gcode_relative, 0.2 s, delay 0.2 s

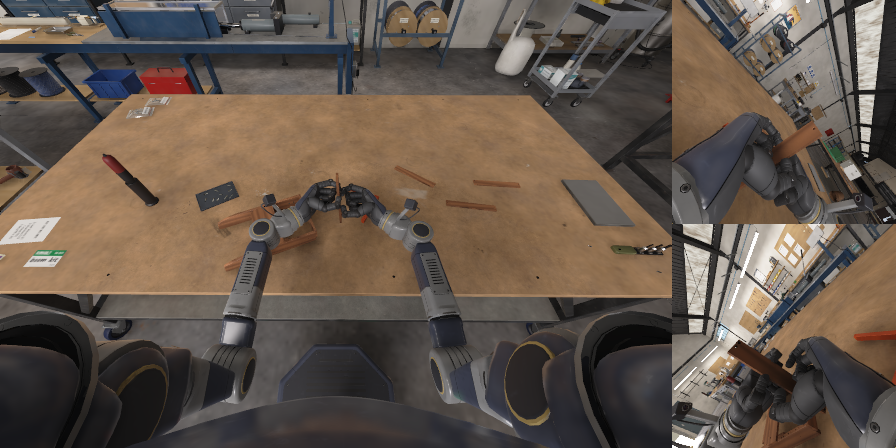R 529 -8 179, 0 100 0, 100 0 1, 21, tips 17 22 106, 17 72 108, 6 43 74, -10 40 64, -22 40 58. L 530 -22 205, 0 -100 8, -100 0 1, 9, tips 18 -31 106, 17 -66 107, 6 -45 63, -11 -43 56, -22 -42 51. Base. Head 0 55. Camera 105 0 669, 57 0 -82, 0 -100 0

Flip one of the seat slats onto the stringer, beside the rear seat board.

T1 G91 G1 X-0.4 Y-16.1 Z-0.8 A0.0 B0.0 C0.0 S21.8
T2 G91 G1 X0.0 Y0.0 Z0.0 A0.0 B0.0 C0.0 S0.0
